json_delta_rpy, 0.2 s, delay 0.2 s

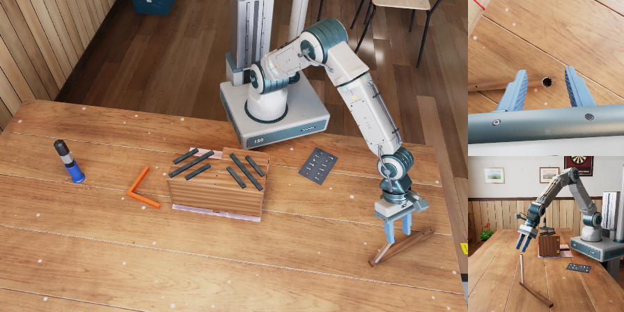R 693 145 973, 49 8 -87, 16 -99 0, 46. Base. Camera 996 -430 1937, -57 19 -80, 30 95 0

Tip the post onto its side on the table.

{"arm": {"position": {"x": -0.3, "y": 0.1, "z": -15.0}, "rotation": {"roll": 0.0, "pitch": 0.0, "yaw": 0.2}, "grip": 0.41}}
